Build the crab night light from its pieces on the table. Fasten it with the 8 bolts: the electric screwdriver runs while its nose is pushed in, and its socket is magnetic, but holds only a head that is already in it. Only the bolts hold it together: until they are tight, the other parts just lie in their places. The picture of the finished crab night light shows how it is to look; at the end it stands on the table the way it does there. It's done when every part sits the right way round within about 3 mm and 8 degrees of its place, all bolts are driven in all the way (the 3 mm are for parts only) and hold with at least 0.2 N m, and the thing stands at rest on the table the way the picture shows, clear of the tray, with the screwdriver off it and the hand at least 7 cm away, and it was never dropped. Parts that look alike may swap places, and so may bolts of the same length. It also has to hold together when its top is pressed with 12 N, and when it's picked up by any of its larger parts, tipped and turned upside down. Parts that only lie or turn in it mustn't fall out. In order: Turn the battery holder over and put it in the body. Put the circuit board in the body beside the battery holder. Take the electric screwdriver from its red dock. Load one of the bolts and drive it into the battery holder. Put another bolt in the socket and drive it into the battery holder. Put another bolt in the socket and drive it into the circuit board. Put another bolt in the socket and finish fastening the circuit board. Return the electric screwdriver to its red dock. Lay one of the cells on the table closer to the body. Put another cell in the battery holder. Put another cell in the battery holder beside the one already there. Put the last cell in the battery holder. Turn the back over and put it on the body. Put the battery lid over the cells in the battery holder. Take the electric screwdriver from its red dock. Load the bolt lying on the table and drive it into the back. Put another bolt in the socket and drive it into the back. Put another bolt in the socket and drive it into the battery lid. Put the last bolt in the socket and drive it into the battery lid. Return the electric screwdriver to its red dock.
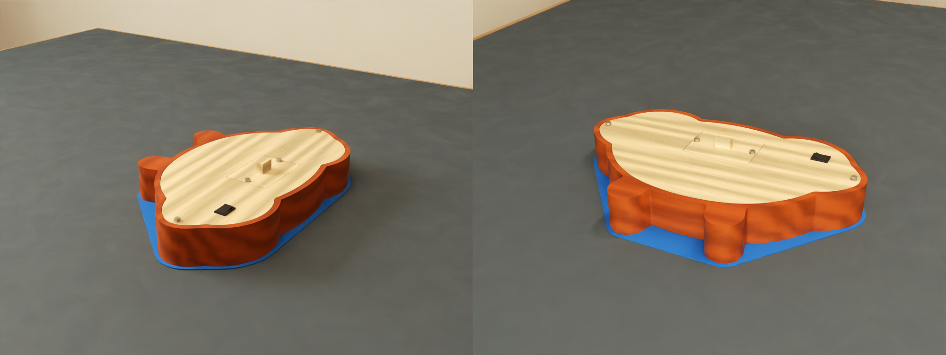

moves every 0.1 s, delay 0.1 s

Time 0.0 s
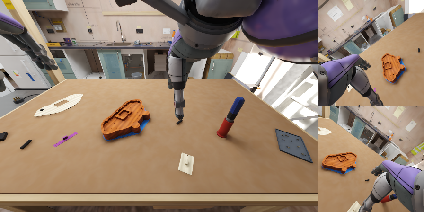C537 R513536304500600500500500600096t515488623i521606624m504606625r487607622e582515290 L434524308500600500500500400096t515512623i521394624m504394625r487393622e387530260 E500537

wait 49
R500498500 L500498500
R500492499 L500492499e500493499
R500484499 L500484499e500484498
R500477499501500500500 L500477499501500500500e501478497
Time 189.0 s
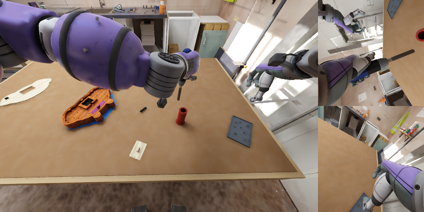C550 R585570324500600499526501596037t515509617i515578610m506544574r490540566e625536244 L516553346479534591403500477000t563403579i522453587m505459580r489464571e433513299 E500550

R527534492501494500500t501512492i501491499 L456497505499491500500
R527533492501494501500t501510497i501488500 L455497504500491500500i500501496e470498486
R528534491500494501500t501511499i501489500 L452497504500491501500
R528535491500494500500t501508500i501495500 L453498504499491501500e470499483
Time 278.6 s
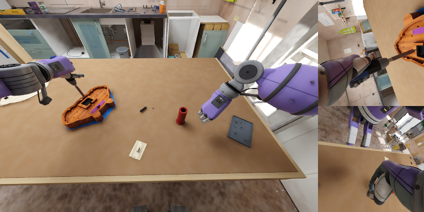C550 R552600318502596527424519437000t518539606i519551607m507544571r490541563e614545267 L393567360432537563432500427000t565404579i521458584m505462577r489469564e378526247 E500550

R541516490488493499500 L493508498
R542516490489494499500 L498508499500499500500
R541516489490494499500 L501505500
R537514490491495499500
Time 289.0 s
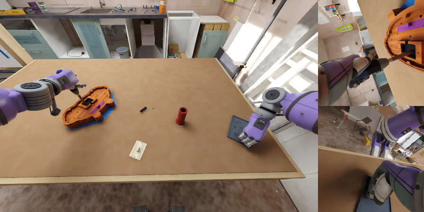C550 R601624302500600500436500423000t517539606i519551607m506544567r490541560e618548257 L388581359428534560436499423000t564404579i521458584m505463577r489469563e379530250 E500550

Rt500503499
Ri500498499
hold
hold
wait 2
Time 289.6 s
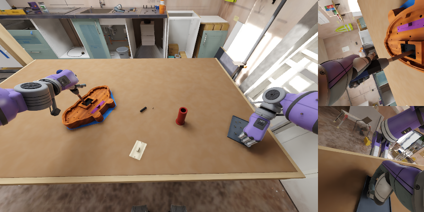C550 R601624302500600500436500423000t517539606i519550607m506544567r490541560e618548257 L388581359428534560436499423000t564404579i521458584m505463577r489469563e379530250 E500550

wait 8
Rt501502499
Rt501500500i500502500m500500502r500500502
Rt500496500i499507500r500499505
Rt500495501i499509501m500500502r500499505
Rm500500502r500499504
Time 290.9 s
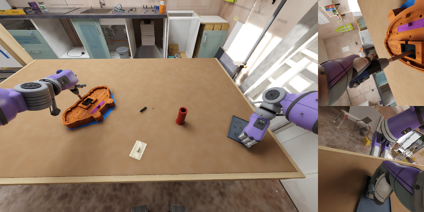C550 R601624302500600500436500423000t517537606i519554607m506544569r490541563e618548257 L388581359428534560436499423000t564404579i521458584m505463577r489469563e379530250 E500550

Rt500498500m500500502
Rm500500502
Ri499502500m500500502
Rm500500502
Rm500500502
Rm500500502
hold
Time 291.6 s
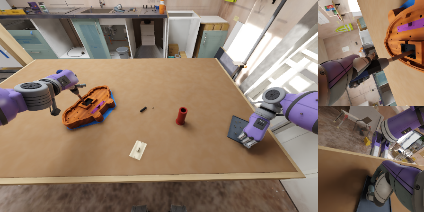C550 R601624302500600500436500423003t517534606i518561608m506543574r490540566e618548257 L388581359428534560436499423000t564404579i521458584m505463577r489469563e379530250 E500550

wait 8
L500500500
L500498500
Ri500499500 L500496500
hold
L499496501
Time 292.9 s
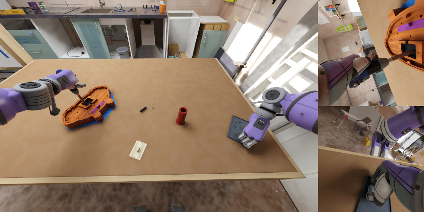C550 R601624301500600500436500423003t517534606i518560608m506543574r490540566e618548257 L388580358428534560436499423000t564404579i521458584m505463577r489469563e379530250 E500550

L499499500i500501495
hold
L500501500
L500502500m500499495
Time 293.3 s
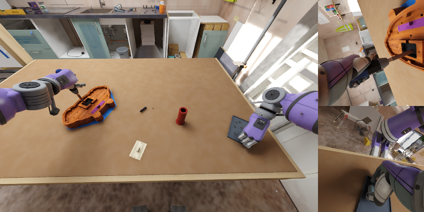C550 R601624301500600500436500423003t517534606i518560608m506543574r490540566e618548257 L388580359428534560436499423000t564404579i521459584m505463576r489469563e378530249 E500550

L500502500
L500502500
hold
hold
hold
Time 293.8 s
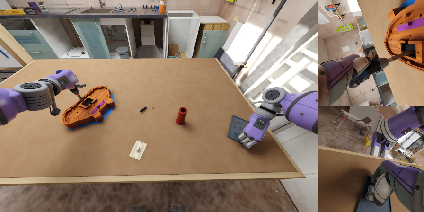C550 R601624302500600500436500423003t517534606i518560608m506543574r490540566e618548257 L388581359428534560436499423000t564404579i521459584m505463576r489469563e378531250 E500550

hold
hold
Lr500497495
Ri500501500
hold
hold
Lm500499495
hold
hold
Ri500500501 Li501501495
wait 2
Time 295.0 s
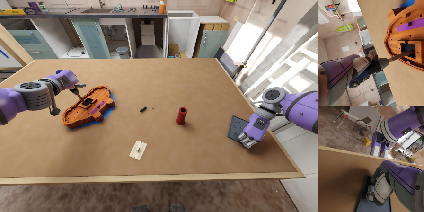C550 R601624302500600500436500423003t517534606i518560608m506543574r490540566e618548257 L388581359428534560436499423000t564404579i521459583m505463576r489470562e378531250 E500550

Lr500497495
hold
Ri499500500
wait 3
L500499500
L500497500
L500496500
L500495500m500499495
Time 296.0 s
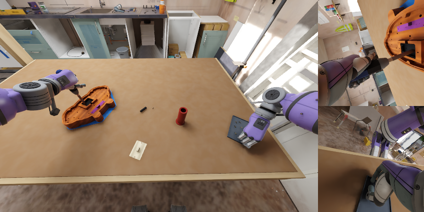C550 R601624301500600500436500423003t517534606i518560608m506543574r490540566e618548257 L388580359428534560436499423000t564404579i522459583m505463576r489470562e378530250 E500550

hold
L500500499
L500502499
L500502500
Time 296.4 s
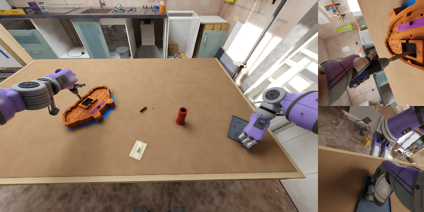C550 R601624301500600500436500423003t517534606i518560608m506543574r490540566e618548257 L388580358428534560436499423000t564404579i522459583m505463576r489470562e378530249 E500550

Ri500500499 L500502500
L501502500
hold
L500500500
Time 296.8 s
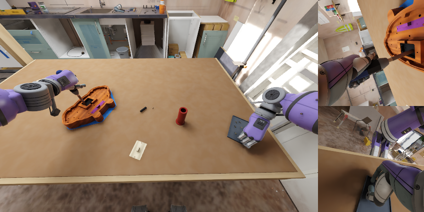C550 R601624301500600500436500423003t517534606i518560607m506543574r490540566e618548257 L388581358428534560436499423000t565404579i522459583m505463576r489470562e378531250 E500550

hold
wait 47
R500498500
R500494500
R499491501500502500500
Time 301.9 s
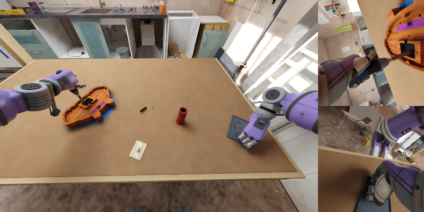C550 R601624302500600500436500423003t517534606i518560607m506543574r490540566e618548257 L388581358428534560436499423000t565404579i522459583m505463576r489470562e378531250 E500550

R496491504500507500500
R495493506500510500500
R495494506500510500500
R496496505500507500500
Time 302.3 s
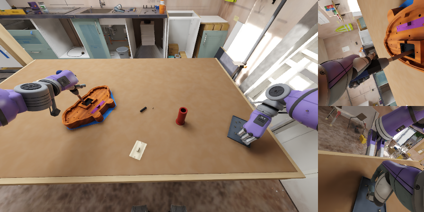C550 R599620303500600500429500430003t517534606i518560607m506543574r490540566e619547256 L388581358428534560436499423000t565404579i522459583m505463576r489470562e378531250 E500550

R498498502500503500500
hold
R500500500
hold
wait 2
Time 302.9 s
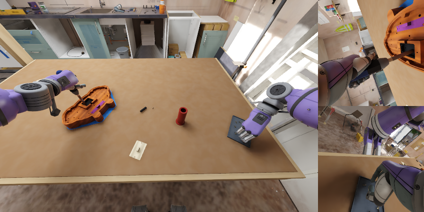C550 R598619304500600500426500433003t517534606i518560607m506543574r490540566e619547256 L388581358428534560436499423000t565404579i522459583m505463576r489470562e378531250 E500550

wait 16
R503504497500499500500
R505507493500497500500
R505509493500497500500
R504509495500497500500
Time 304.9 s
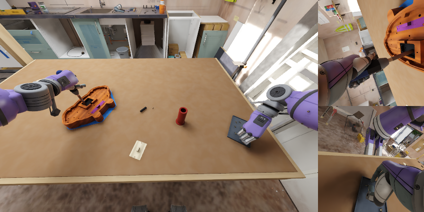C550 R599621303500600500427500432003t517534606i518560607m506543574r490540566e619547256 L388581358428534560436499423000t565404579i522459583m505463576r489470562e378531250 E500550

R502508497
R500508498
hold
R500502500i500500501
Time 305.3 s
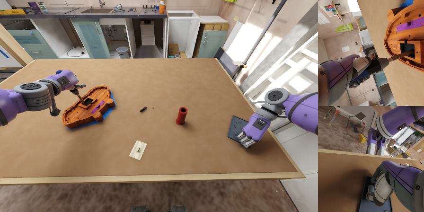C550 R600625301500600500429500430002t517534606i518560606m506543574r490540566e619548256 L388581358428534560436499423000t565404579i522459583m505463576r489470562e378531250 E500550

Ri500501502
L501500500
hold
Ri499501502
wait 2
Ri499502502
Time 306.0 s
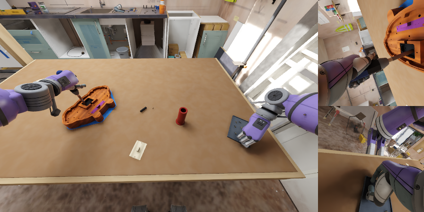C550 R600624301500600499429500430002t517534606i518559607m506543574r490540566e619548256 L388581358428534560436499423000t565404579i522459583m505463576r489470562e379531250 E500550

R501501501
R501500501t500504500i500496501
hold
Rt500504500i501494499
Ri501494499
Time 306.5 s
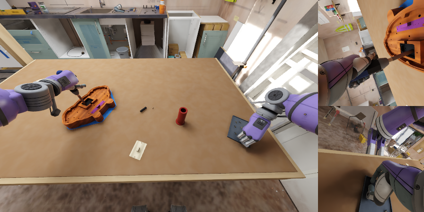C550 R600624302500600499429500430000t517536606i518558609m506543574r490540566e619548256 L388581358428534560436499423000t565404579i522459583m505463576r489470562e379531250 E500550

hold
Rt500501500
Rt500498500i500499500
Rt500501499i500498499m500500499r500500499
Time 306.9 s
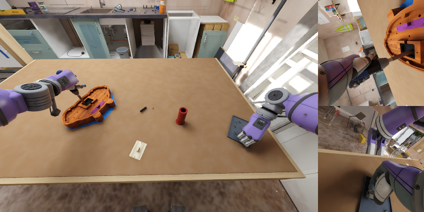C550 R601624302500600500429500430000t517538606i519552608m506543574r490540566e619548256 L388581358428534560436499423000t565404579i522459583m505463576r489470562e379531250 E500550

Rt500502498i500497498m500500497r500500497
hold
Rm500500497r500500497
Rm500500497r500500497
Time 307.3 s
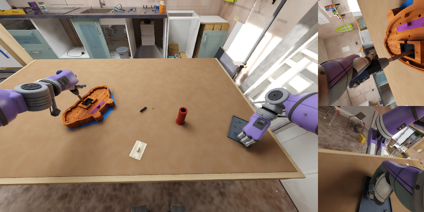C550 R601624302500600500429500430000t517539605i519551607m507543572r490540564e619548256 L388581358428534560436499423000t565404579i522459583m505463576r489470562e379531250 E500550

Rm500500497r500501498
Rr500501498
Rm500500498
Rr500501499
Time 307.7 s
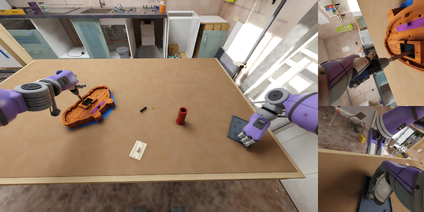C550 R601624302500600500429500430000t517539605i519551607m507544568r490541561e619548256 L388581358428534560436499423000t565404579i522459583m505463576r489470562e379531250 E500550

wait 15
Ri500499500
Rt501499500i500503500m500500502r500499502
Rt500496501i499507501m500498504r500499505
Rt500495501i499509501m500498504r500499505
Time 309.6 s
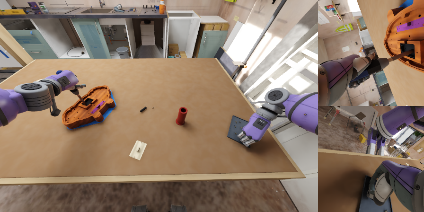C550 R601624302500600500429500430000t517539605i519551607m507544567r490541560e619548256 L388581358428534560436499423000t565404579i522459583m505463576r489470562e379531250 E500550

Ri499508501m500499504r500499504
Ri499505500
Rr500500501
Rm500501501
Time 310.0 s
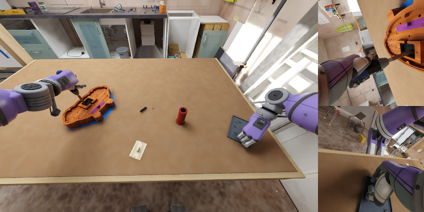C550 R601624302500600500429500430002t517534606i518560607m507542572r490540566e619548256 L388581358428534560436499423000t565404579i522459583m505463576r489470562e379531250 E500550

Ri500501501
hold
Ri500500501m499501501
hold
hold
hold
hold
Ri499500500
hold
hold
Ri500499500
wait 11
Ri500499501
hold
hold
hold
hold
hold
Ri499500499
hold
Ri500500499
hold
hold
hold
hold
hold
hold
Ri499500501
hold
hold
hold
hold
Ri499501500
hold
hold
hold
hold
R499499500
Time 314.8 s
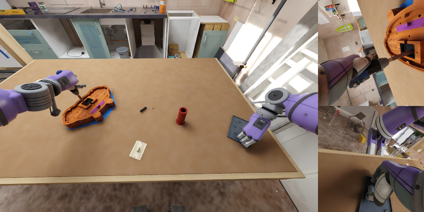C550 R601624302500600500429500430003t517534606i518560608m506543574r490540566e619548256 L388581358428534560436499423000t565404579i522459583m505463576r489470562e379531250 E500550

R499495500500501500500
R500492501499503500500
R499493503498507500500i500499500
R498495505497511499500
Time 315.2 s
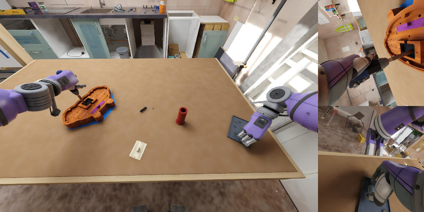C550 R600622302500600499426499432003t517534606i518561608m506543574r490540566e619548255 L388581358428534560436499423000t565404579i522459583m505463576r489470562e379531250 E500550

R498495506496514499500
R498495507496515499500
R497495507496516499500
R497495507496517499500e501496502
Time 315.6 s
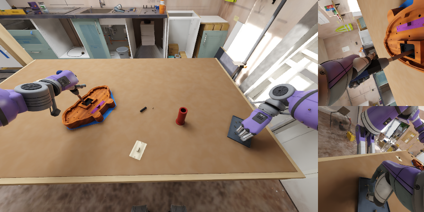C550 R599620305501600493414497449003t517534606i518560608m506543574r490540566e619548256 L388581358428534560436499423000t565404579i522459583m505463576r489470562e379531250 E500550

R498495506496517499500
R499494506495516499500
R498495507495516499500
R497496507496517499500
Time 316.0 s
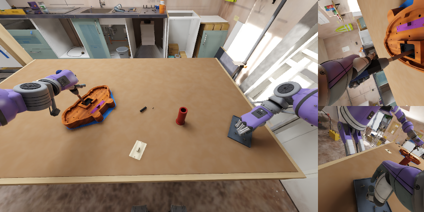C550 R598617307500599486405496470003t517534606i518560608m506543574r490540566e619546257 L388581358428534560436499423000t565404579i522459583m505463576r489470562e378531249 E500550

R498495507496517499500
R498494506496516500500
R498494507496516499500
R498495506495516499500
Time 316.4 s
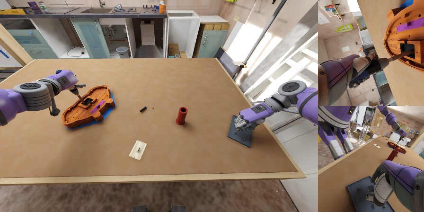C550 R597615310497598480400496495003t517534606i518560608m506543574r490540566e619546256 L388581358428534560436499423000t565404579i522459583m505463576r489470562e378531249 E500550

R498494507496517499500
R498495506496516499500
R498497505496514499500
R498501505497512500500
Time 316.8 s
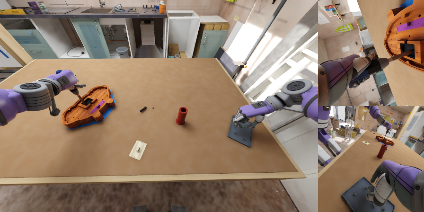C550 R596613313493596474402499520003t517534606i518560608m506543574r490540566e620545254 L388581358428534560436499423000t565404579i522459583m505463576r489470562e378531249 E500550

R498508505498507500500
R498514504499503500500
R497516504
R498513502
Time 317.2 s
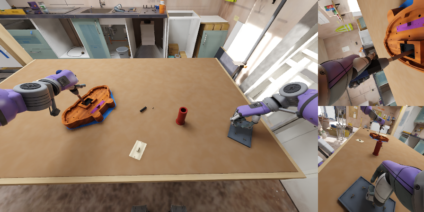C550 R595616315490595471405500532003t517534606i518560608m506543574r490540566e619546255 L388581358428534560436499423000t565404579i522459583m505463576r489470562e378531249 E500550

R499507501
hold
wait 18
R500501499
R498504495500495500500
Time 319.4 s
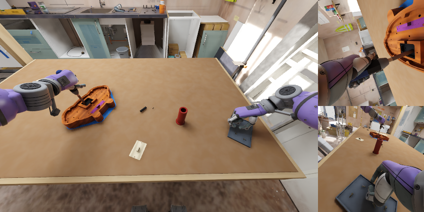C550 R594619315490595472405500532003t517534606i518560608m506543574r490540566e618548256 L388581358428534560436499423000t565404579i522459583m505463576r489470562e378531249 E500550

R497507491500491500500e499499503
R497508491500491500500 Le500497501
R498507494500494500500
R498508496500497500500
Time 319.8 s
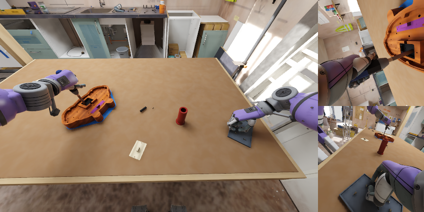C550 R594621312493595471403500522003t517534606i518560608m506543574r490540566e618548257 L388581358428534560436499423000t565404579i522459583m505463576r489470562e378530250 E500550

R499508498
R500505500
hold
Ri500501500
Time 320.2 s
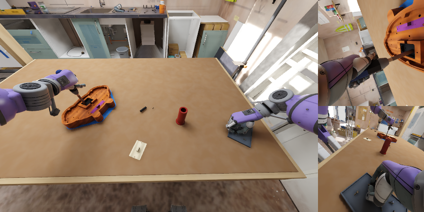C550 R593624311494595471402500520003t517534606i518560608m506543574r490540566e618549258 L388580358428534560436499423000t565404579i522459583m505463576r489470562e379530250 E500550

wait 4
Ri499501501
hold
R500500500
R501500500500500499500t500504500i500496501
hold
Rt500504500i500495500
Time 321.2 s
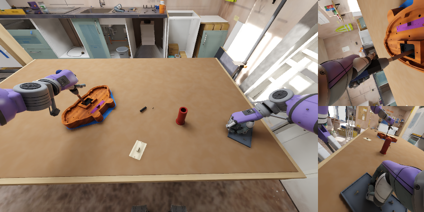C550 R593624312494596471402500520001t517535606i518559608m506543574r490540566e618549257 L388580358428534560436499423000t565404579i522459583m505463576r489470562e379530250 E500550

R500501500i501494499
Ri501494499
Rt500501500
Rt500503500
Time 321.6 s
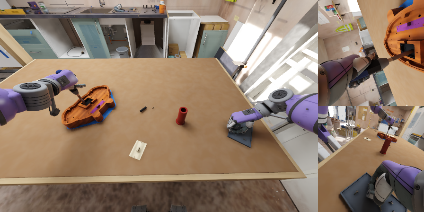C550 R593624312494596471402500520000t517538606i519554608m506543574r490540566e618549258 L388580358428534560436499423000t565404579i522459583m505463576r489470562e379530250 E500550

Rt500504500
Rt500504500
Rt500501498i500498499
Rt500501498i500497499m500500497r500500497
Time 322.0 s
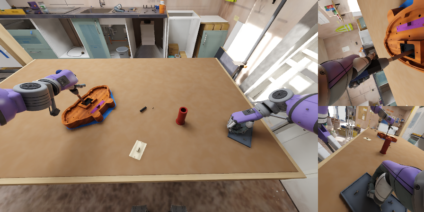C550 R593624312494596471402500520000t517540607i519552608m506543574r490540566e618549258 L388580358428534560436499423000t565404579i522459583m505463576r489470562e379530250 E500550

Rt501502498
Rm500500497r500500497
Rm500500497r500500497
hold
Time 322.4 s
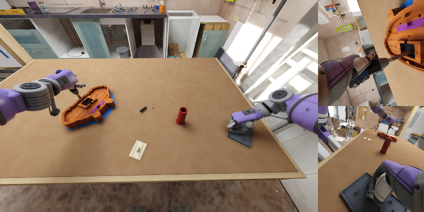C550 R593624312495596471402500520000t517539606i519551607m506543571r490540563e618549258 L388580358428534560436499423000t565404579i522459583m505463576r489470562e379530250 E500550

Rm500500497r500501498
Rm500501498
Rr500501499
hold
hold
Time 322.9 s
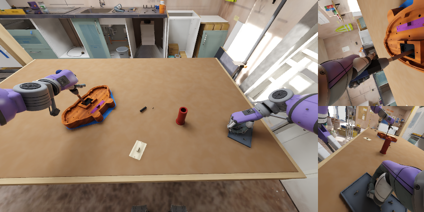C550 R593624312495596471402500520000t517539606i519551607m506544567r490541560e618549258 L388580358428534560436499423000t565404579i522459583m505463576r489470562e379530250 E500550

hold
hold
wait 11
Rt500502499i500499499
Rt500499500i500503500m500500502r500499503
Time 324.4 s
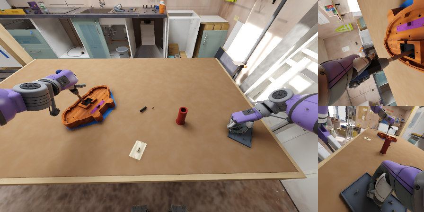C550 R593624312495596471402500520000t517539606i519551607m506544567r490542560e618549258 L388580358428534560436499423000t565404579i522459583m505463576r489470562e379530250 E500550

Rt500496500i499508500r500499505
Rt500494501i499509501m500498505r500499505
Rt500495500i498508501r500500504
Ri499506501m500499504r500500502
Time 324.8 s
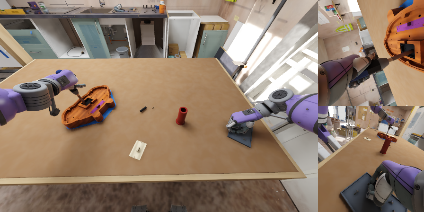C550 R593624312494596471402500520000t517535606i519558607m506543571r490540565e618549258 L388580358428534560436499423000t565404579i522459583m505463576r489470562e378530250 E500550

hold
Rm500501501
Rm500501501
hold
hold
Ri499501501
hold
Ri499500501
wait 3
Ri500500501
hold
Ri500499501
hold
hold
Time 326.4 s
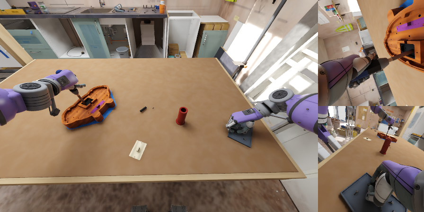C550 R593624312494596471402500520004t517533606i518560608m506543574r490540566e618549258 L388580358428534560436499423000t565404579i522459583m505463576r489470562e379530250 E500550

hold
hold
hold
hold
Ri499500499
hold
hold
hold
hold
hold
hold
hold
hold
hold
hold
Ri499500501
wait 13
Ri500500499
hold
hold
hold
hold
hold
R500499500i499500501
R500496500
R501492500500502500500i500500501
R503492501500506500500
